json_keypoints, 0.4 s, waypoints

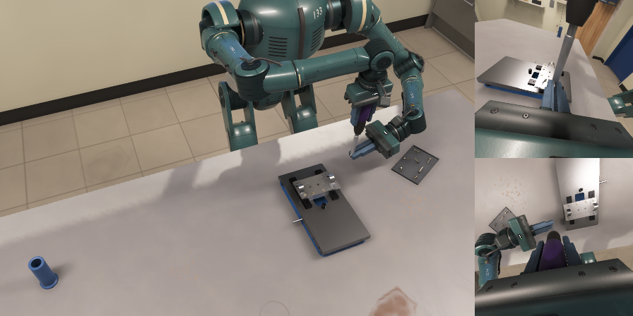R 433 55 281, 0 2 -100, 1 -100 -2, 35. L 434 67 132, 4 -96 -29, -100 -5 0, 3. Base. Camera 1119 -560 1091, -62 23 -75, 35 94 0
{"right": {"points": [432.7, 53.0, 401.1, 432.6, 82.2, 281.5, 433.4, 27.6, 280.7]}, "left": {"points": [428.4, 181.8, 166.4, 422.2, 66.5, 131.8, 444.9, 67.5, 131.7]}, "base": [0.0, 0.0, 0.000]}

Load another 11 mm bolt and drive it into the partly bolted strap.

{"right": {"points": [432.4, 53.5, 396.7, 432.5, 64.2, 276.8, 432.7, 44.2, 276.7]}, "left": {"points": [428.7, 181.3, 173.5, 423.6, 67.6, 134.1, 443.8, 68.5, 134.0]}, "base": [0.0, -0.1, 0.000]}
